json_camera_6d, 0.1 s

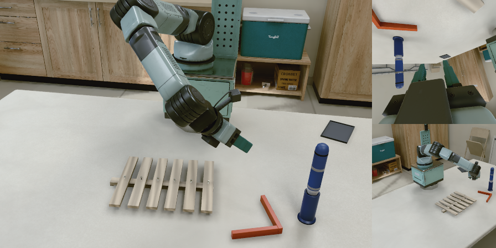R 142 47 954, 63 39 67, -53 -41 74, 45. Camera 682, 1 -88 -47
{"arm": {"position": [0.142, 0.047, 0.954], "rotation": [-0.565, 0.823, 0.055, -0.527, -0.411, 0.743], "gripper": 0.045}}

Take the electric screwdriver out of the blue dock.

{"arm": {"position": [0.177, 0.023, 0.925], "rotation": [-0.615, 0.783, -0.095, -0.599, -0.386, 0.701], "gripper": 0.050}}
